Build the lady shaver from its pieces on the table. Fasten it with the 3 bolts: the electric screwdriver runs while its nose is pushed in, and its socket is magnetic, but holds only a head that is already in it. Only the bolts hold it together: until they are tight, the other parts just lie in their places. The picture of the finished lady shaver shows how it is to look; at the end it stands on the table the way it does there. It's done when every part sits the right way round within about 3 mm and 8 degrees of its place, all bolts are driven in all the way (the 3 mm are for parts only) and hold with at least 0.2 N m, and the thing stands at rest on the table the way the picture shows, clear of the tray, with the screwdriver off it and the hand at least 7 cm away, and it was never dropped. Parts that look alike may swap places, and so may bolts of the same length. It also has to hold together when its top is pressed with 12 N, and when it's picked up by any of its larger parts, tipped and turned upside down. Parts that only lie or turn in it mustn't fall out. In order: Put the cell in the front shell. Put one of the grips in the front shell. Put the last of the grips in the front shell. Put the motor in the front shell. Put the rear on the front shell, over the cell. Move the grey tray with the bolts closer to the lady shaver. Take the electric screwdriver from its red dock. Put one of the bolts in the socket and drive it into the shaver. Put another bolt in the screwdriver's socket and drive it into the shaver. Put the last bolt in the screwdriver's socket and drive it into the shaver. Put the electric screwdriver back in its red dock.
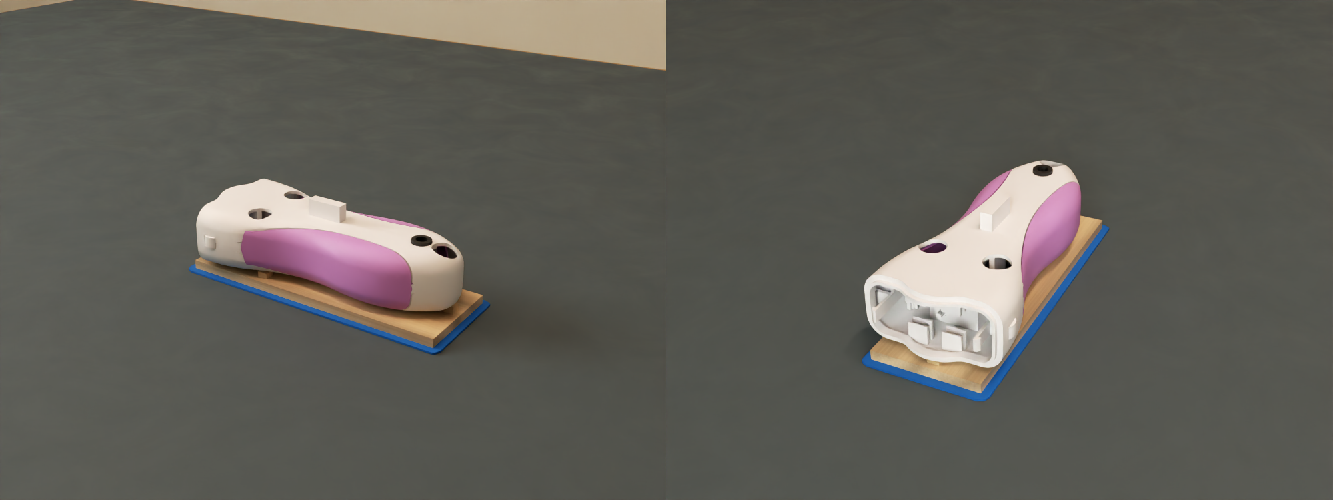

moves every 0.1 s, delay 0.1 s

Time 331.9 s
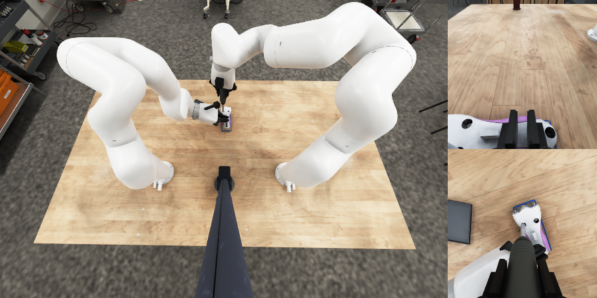C568 R499647382499600501595501468032e569556306 L503679366590543498498500400010e441560316

R499500502
R498500502
hold
R500499500
R501501500
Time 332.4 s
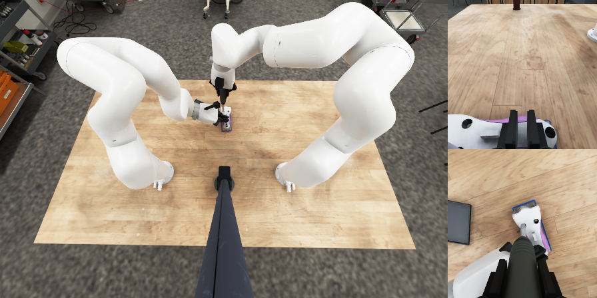C568 R499647383500600500595500468032e569556307 L503679366590543498498500400010e441560316

R501503500
R500503501
R500503501
R500502501
R500502500
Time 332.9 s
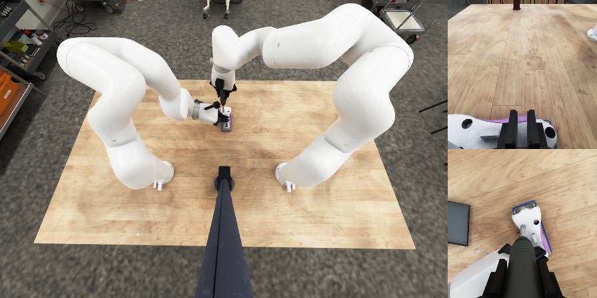C568 R499649383500600500595500468032e568556307 L503679366590543498498500400010e441560316

hold
R500499500500500500500
hold
R500499500501500500500
hold
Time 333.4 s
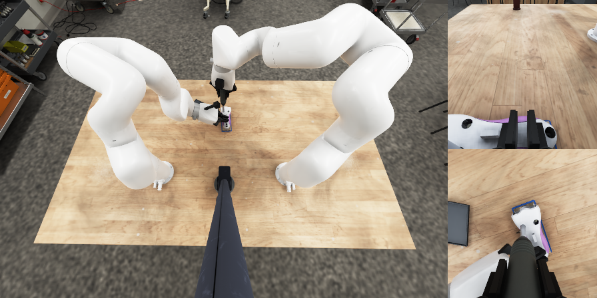C568 R499649383500600500595500467032e568556307 L503679366590543498498500400010e441560316

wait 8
R500500500
R500502500
R500504499
R501505499
R501506498501500501500
hold
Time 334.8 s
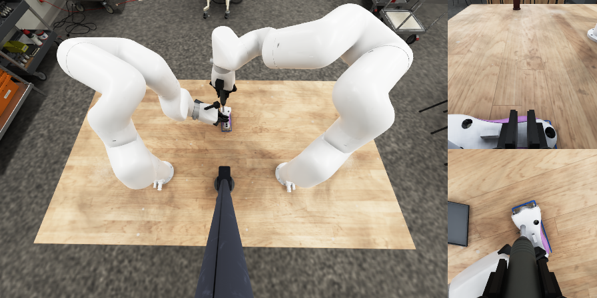C568 R499649382499600500595501467032e568556307 L503679366590543498498500400010e441560316

R501506499
R501506498
hold
R501506498
R501507499
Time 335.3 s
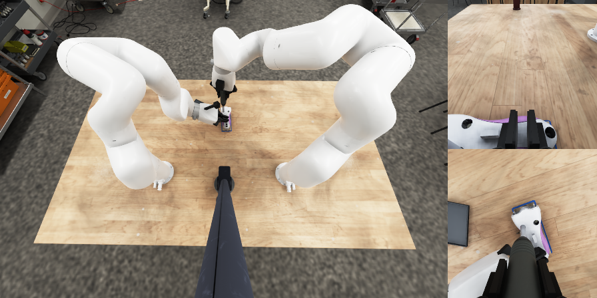C568 R499649382499600501595501467032e569556307 L503679366590543498498500400010e441560316

hold
R501507499
hold
R501507498
hold
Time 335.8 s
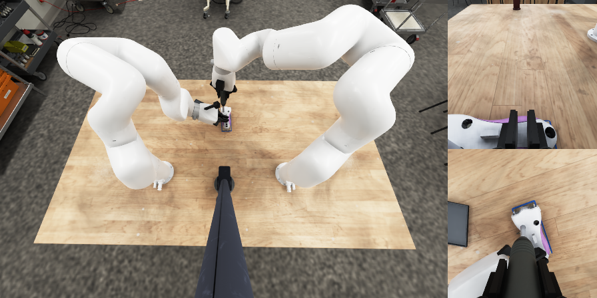C568 R499650382499600501595501467032e569556307 L503679366590543498498500400010e441560316

R501507498
hold
hold
R501507499
R501508499
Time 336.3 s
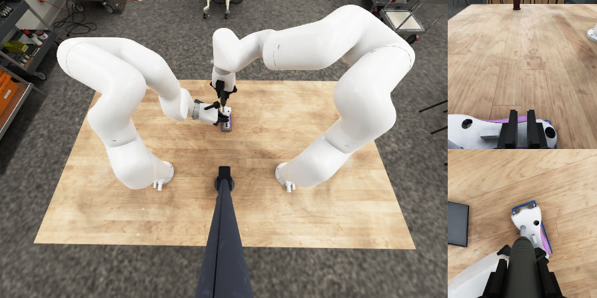C568 R499650382499600501595501467032e569556307 L503679366590543498498500400010e441560316

hold
hold
hold
hold
hold
